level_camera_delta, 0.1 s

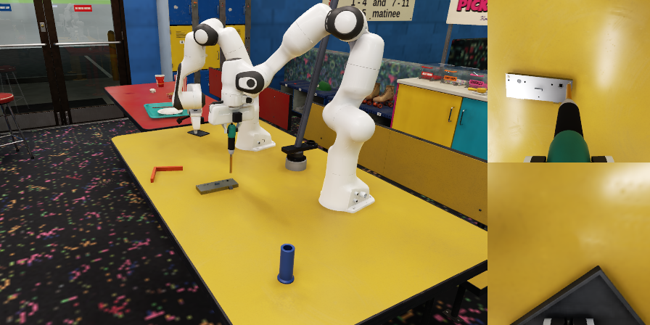R -280 694 2144, 0 100 0, -21 0 98, 7. L -44 471 1480, -2 100 0, 84 2 54, 34. Camera 711, 0 39 92, 100 -1 0

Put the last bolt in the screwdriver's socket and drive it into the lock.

R502499504500500500507 L500499500500500500466
